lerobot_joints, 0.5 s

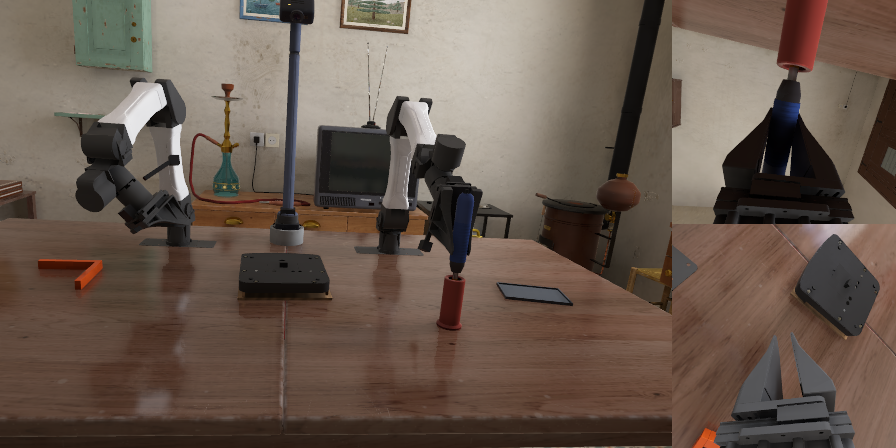R joints -13 13 107 82 54 15, 283 -239 119, -16 64 -75, 61 66 44, 18. L joints -2 5 117 -9 89 0, 550 317 154, 92 2 -38, -3 100 0, 30. Camera 1360 -9 386, -97 11 -23, 10 99 7
{"right_j1.pos": -13.0, "right_j2.pos": 12.6, "right_j3.pos": 107.2, "right_j4.pos": 82.1, "right_j5.pos": 53.7, "right_j6.pos": 14.7, "right_grip.pos": 24, "left_j1.pos": -2.1, "left_j2.pos": 4.7, "left_j3.pos": 117.4, "left_j4.pos": -9.5, "left_j5.pos": 89.5, "left_j6.pos": -0.4, "left_grip.pos": 40}

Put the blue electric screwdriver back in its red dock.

{"right_j1.pos": -13.0, "right_j2.pos": 12.6, "right_j3.pos": 107.2, "right_j4.pos": 82.1, "right_j5.pos": 53.7, "right_j6.pos": 14.7, "right_grip.pos": 24, "left_j1.pos": -1.7, "left_j2.pos": 5.7, "left_j3.pos": 119.8, "left_j4.pos": -13.3, "left_j5.pos": 90.3, "left_j6.pos": -0.4, "left_grip.pos": 26}
